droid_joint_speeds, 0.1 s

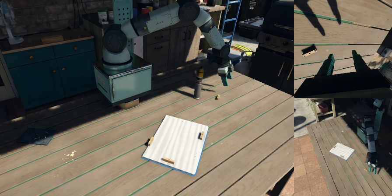R joints -58 63 12 79 -23 16 62, 276 577 85, 13 39 -91, -36 88 32, 57. Camera 930 -479 697, -69 47 -55, 56 83 1

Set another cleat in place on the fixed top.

[-0.64, -0.03, -0.34, 0.07, -0.19, -0.08, 0.31, 0.40]
